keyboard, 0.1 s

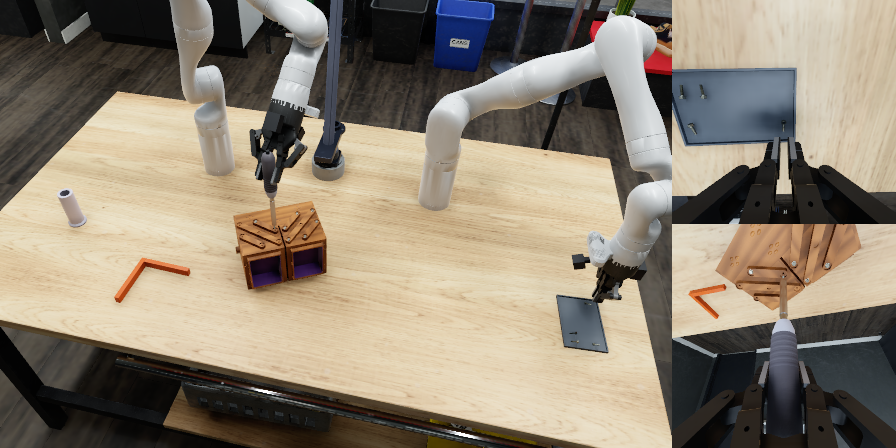R -136 727 890, -29 75 -59, 90 -1 -44, 29. L 630 992 776, 1 100 5, 18 -5 98, 8. Camera 1046, 1 70 71, 100 -1 0

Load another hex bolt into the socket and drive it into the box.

R> f2 s1 x29 L> a1 f7 s1 i1
